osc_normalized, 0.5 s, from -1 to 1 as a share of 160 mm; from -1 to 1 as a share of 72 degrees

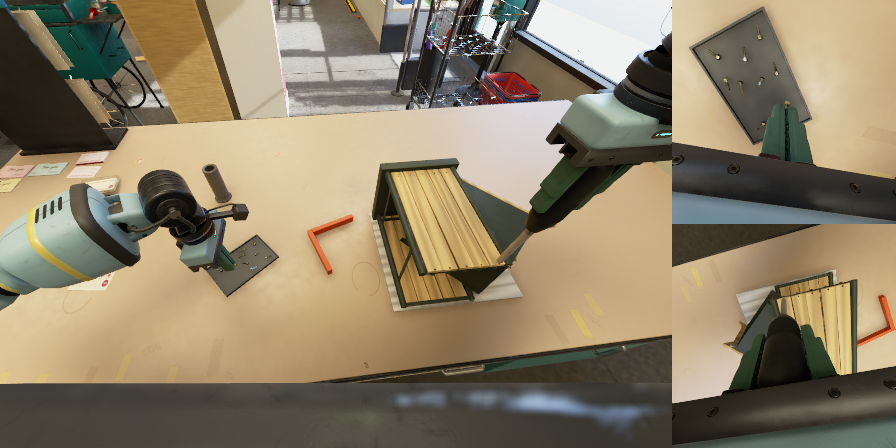R 399 -276 333, 0 0 -100, -11 99 0, 36. L 459 236 64, 0 -13 -99, -99 -12 2, 2. Base. Head 0 52. Camera 179 0 566, 61 0 -79, 0 -100 0

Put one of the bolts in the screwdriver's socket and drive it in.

[0.000, 0.003, -0.007, 0.000, 0.000, 0.000, 0.53, 0.154, -0.660, 0.268, -0.486, -0.013, -0.043, 1.00, 0.000, 0.000, 0.000, 0.000, 0.000]
